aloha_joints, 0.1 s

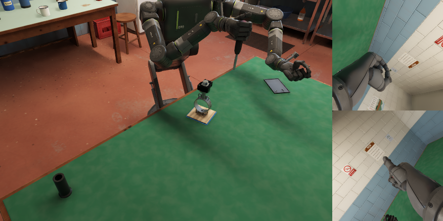R joints 70 6 -50 100 -10 -62 137, 609 87 459, 59 81 7, 80 -59 11, 0, tips 66 95 80, 22 39 69, 5 36 66, -11 35 65, -29 46 73. L joints 88 48 -109 79 -50 -46 -56, 715 319 286, 64 -23 73, -76 -21 61, 0, tips 18 -41 105, 19 -54 107, 7 -44 68, -10 -41 61, -21 -40 55. Torso joints 246. Base. Camera 1429 -578 835, -73 24 -64, 31 95 0
[1.534, 0.840, -1.898, 1.386, -0.865, -0.809, -0.981, 0.00, 0.018, -0.041, 0.105, 0.019, -0.054, 0.107, 0.007, -0.044, 0.068, -0.010, -0.041, 0.061, -0.021, -0.040, 0.055, 1.226, 0.102, -0.864, 1.740, -0.172, -1.082, 2.400, 0.00, 0.066, 0.095, 0.080, 0.022, 0.039, 0.069, 0.005, 0.036, 0.066, -0.011, 0.035, 0.065, -0.029, 0.046, 0.073, 0.246, 0.000, 0.000, 0.000]

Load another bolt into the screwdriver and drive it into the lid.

[1.524, 0.792, -1.948, 1.354, -1.039, -0.844, -0.948, 0.00, 0.018, -0.041, 0.105, 0.019, -0.053, 0.107, 0.007, -0.044, 0.068, -0.010, -0.041, 0.061, -0.022, -0.040, 0.054, 1.225, 0.103, -0.866, 1.739, -0.168, -1.084, 2.396, 0.00, 0.064, 0.096, 0.080, 0.022, 0.040, 0.065, 0.005, 0.039, 0.061, -0.012, 0.038, 0.062, -0.029, 0.047, 0.073, 0.247, 0.000, 0.000, 0.000]
